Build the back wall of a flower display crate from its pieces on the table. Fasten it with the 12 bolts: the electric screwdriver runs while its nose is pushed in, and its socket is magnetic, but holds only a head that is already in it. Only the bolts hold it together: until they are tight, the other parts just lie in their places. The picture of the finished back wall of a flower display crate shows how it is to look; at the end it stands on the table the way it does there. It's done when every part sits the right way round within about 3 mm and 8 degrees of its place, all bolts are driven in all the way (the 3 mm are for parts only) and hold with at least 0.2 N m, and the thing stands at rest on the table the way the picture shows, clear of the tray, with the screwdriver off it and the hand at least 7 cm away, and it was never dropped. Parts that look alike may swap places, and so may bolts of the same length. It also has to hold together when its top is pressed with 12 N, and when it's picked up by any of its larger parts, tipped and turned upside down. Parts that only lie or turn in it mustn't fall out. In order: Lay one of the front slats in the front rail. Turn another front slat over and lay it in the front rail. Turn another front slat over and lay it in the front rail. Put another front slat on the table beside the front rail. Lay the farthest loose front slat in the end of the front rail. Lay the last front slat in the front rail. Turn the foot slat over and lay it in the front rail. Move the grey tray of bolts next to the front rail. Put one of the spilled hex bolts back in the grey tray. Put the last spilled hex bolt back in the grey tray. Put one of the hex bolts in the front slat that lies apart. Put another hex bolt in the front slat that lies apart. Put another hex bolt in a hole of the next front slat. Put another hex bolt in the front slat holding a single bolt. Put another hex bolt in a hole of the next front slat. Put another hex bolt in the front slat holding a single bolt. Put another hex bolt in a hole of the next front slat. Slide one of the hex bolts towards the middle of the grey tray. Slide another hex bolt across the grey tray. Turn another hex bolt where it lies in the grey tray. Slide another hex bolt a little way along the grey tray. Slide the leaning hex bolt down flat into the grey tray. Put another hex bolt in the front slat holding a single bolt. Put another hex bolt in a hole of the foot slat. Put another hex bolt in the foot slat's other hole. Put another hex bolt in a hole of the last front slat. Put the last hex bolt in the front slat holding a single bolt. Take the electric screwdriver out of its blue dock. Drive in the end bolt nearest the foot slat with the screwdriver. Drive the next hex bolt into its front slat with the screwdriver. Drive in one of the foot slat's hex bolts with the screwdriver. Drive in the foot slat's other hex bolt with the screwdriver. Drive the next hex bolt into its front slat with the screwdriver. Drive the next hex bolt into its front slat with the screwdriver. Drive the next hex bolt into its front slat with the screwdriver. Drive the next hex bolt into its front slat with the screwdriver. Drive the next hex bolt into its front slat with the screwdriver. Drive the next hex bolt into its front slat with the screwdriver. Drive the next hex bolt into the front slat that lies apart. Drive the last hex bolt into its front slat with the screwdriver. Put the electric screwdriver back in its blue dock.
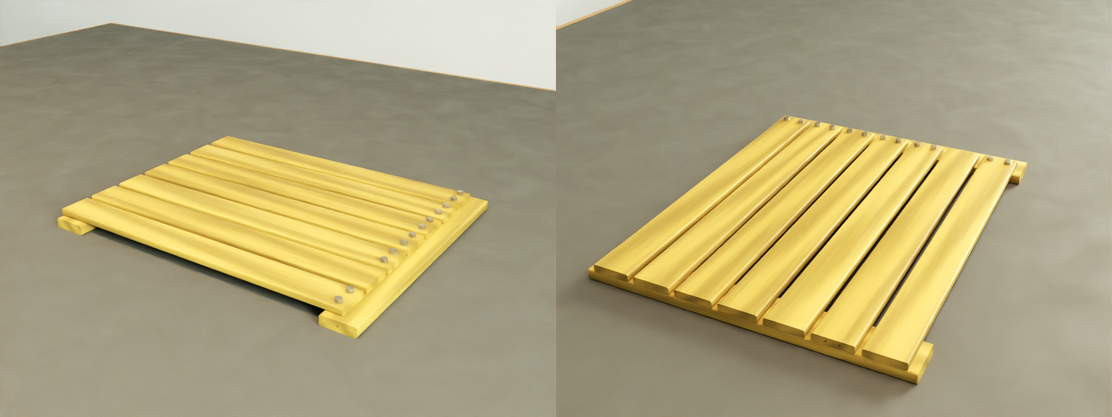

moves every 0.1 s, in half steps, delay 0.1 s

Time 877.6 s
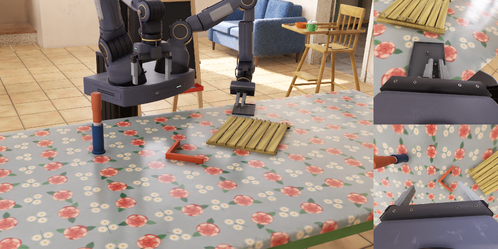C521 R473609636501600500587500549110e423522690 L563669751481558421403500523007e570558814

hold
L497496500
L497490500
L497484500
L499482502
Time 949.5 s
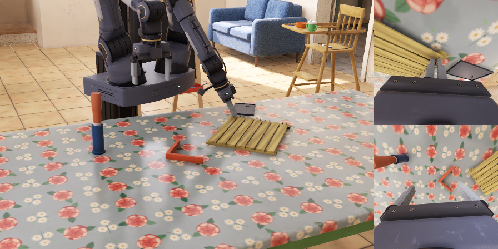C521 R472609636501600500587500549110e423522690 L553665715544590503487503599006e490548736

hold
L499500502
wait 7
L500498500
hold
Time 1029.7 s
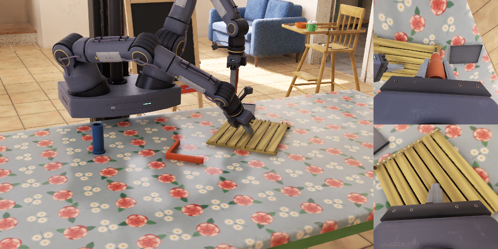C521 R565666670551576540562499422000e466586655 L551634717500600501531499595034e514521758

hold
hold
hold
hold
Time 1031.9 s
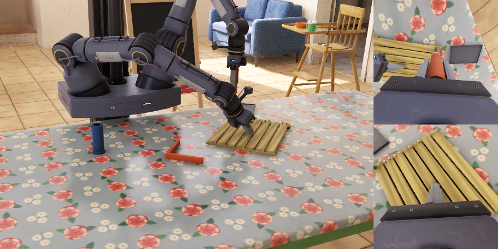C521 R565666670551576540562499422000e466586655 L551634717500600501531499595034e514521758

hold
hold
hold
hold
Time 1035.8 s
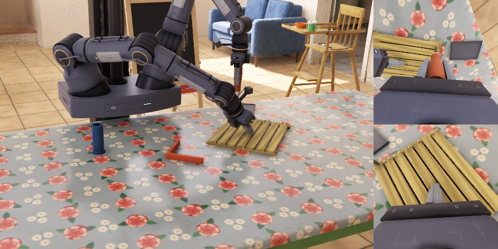C521 R565666670551576540562500422000e466585655 L555632715500600501531499595034e509517747

L497508500
L496508502
hold
hold
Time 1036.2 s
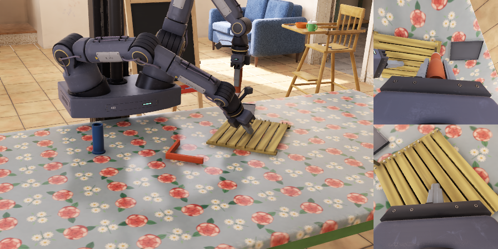C521 R565666670551576540562499422000e466585655 L555633715500600501531499595034e509516741

hold
L496504502
hold
L496506502
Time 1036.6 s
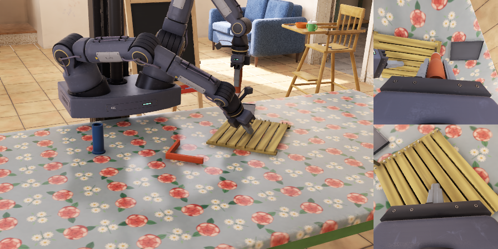C521 R565666670551576540562500422000e466586655 L555633715500600501531499595034e509516741

hold
hold
L496504502
hold
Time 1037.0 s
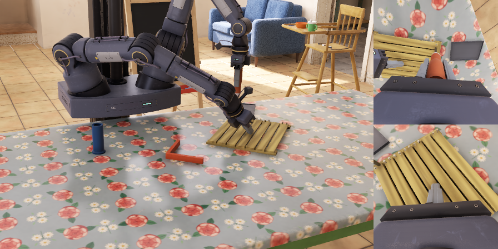C521 R565666670551576540562499422000e466586655 L555633715500600501531499595034e509516740

hold
hold
hold
Le508504516
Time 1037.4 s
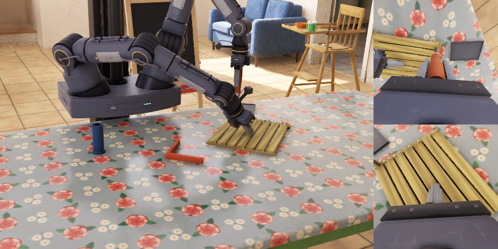C521 R565666670551576540562500422000e466586655 L555633715500600501531499595034e509516740

hold
hold
L496504502
L496506502
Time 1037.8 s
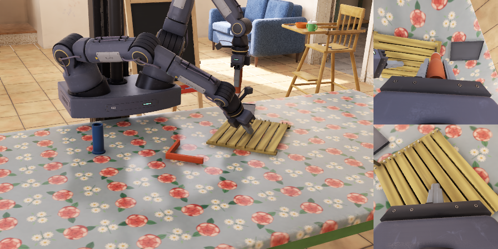C521 R565666670551576540562500422000e466586655 L555633715500600500531500595034e510517743

hold
hold
hold
L496506502
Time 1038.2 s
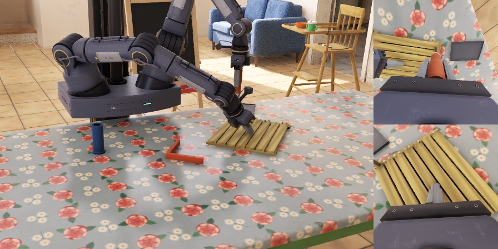C521 R565666670551576540562500422000e466586655 L555634715500600500531500595034e510517742

hold
hold
hold
hold
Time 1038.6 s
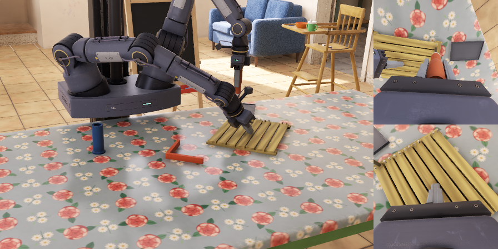C521 R565666670551576540562499422000e466586655 L555634715500600500531500595034e510517742

hold
hold
L496506502
hold
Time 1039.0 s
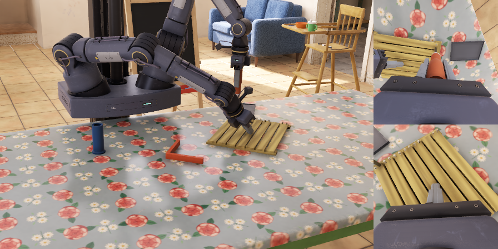C521 R565666670551576540562500422000e466586655 L555634715500600500531500595034e510517742

hold
hold
hold
hold
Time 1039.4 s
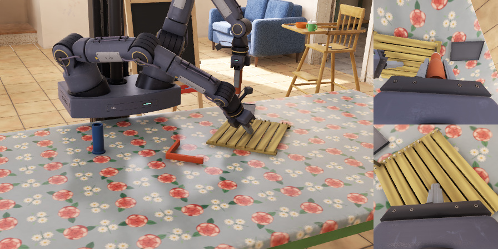C521 R565666670551576540562500422000e466586655 L555634715500600500531500595034e510517741

hold
L496506502
hold
hold
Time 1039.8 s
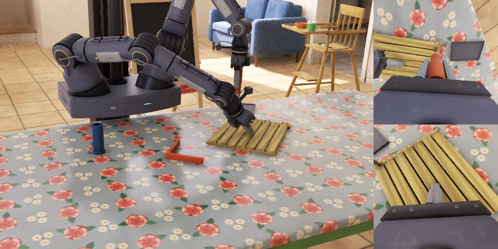C521 R565666670551576540562499422000e466586655 L555634715500600500531500595034e510517741

hold
hold
hold
hold
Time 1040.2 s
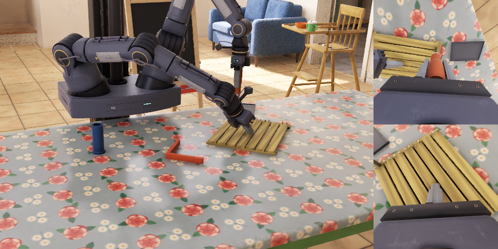C521 R565666670551576540562499422000e466586655 L555634715500600501530499595034e510517741

hold
Le513506519
hold
hold
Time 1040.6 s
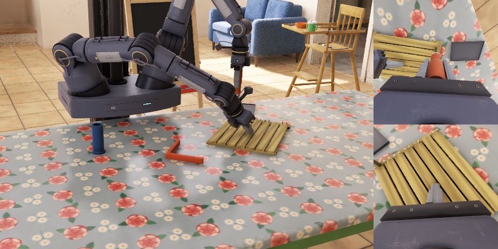C521 R565666670551576540562499422000e466586655 L555634715500600501531499595034e511517742

hold
hold
hold
hold
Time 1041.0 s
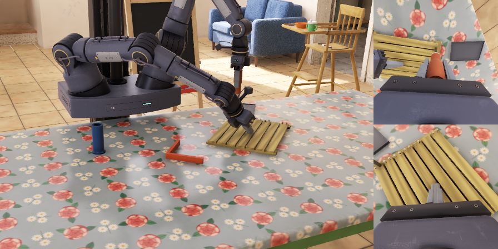C521 R565666670551576540562500422000e466586655 L555634715500600500531499595034e511517744

hold
hold
hold
hold
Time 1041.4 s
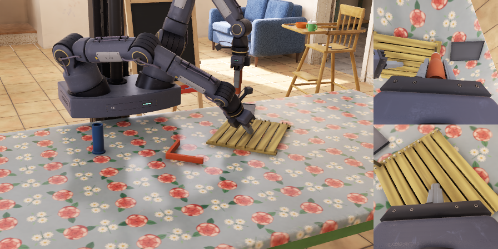C521 R565666670551576540562500422000e466586655 L555634715500600500531499595034e511517744

hold
hold
hold
hold
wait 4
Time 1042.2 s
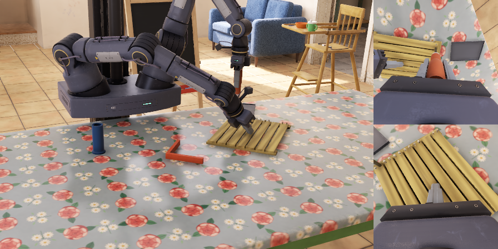C521 R565666670551576540562500422000e466586655 L555634715500600500531499595034e511517744

hold
hold
hold
hold
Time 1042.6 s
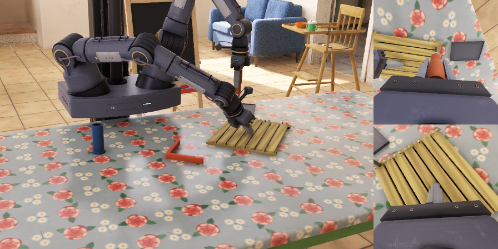C521 R565666670551576540562500422000e466586655 L555634715500600500531499595034e511517744

hold
L497502500
L497496500
L498484499
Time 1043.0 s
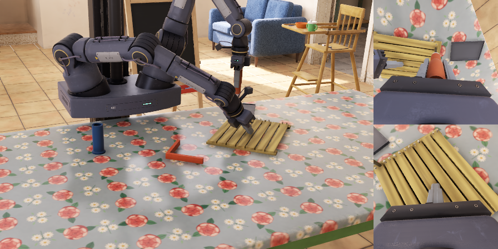C521 R565666670551576540562500422000e466586655 L555634715500600501531499595034e511517744

L500474500
L510474497501502498500
L520482493
L520494490
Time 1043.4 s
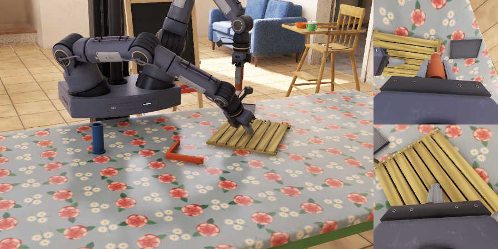C521 R565666670551576540562499422000e466585655 L556630715501600501532499595034e510518748

L512500494
L504500498
hold
hold
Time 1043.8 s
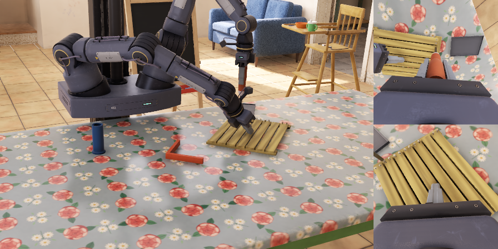C521 R565666670551576540562500422000e466585655 L559630713500600501531498595034e511517744

hold
hold
hold
hold
L497500500
